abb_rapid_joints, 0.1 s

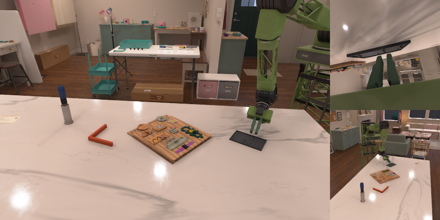R joints 0 71 125 159 73 -7, 823 88 26, 76 35 -55, -42 91 0, 11. Torso joints 816. Base. Camera 1653 574 593, -49 -74 -45, -83 55 0
MoveAbsJ [-0.3,71.5,125.4,158.7,72.9,-7.2], vmax, fine, tool0;
g_MoveTo 11.4;
Set_torso [815.6];
Set_base [0.0,0.0,0.0];

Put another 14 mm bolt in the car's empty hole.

MoveAbsJ [-0.9,72.0,123.5,159.1,71.6,-6.5], vmax, fine, tool0;
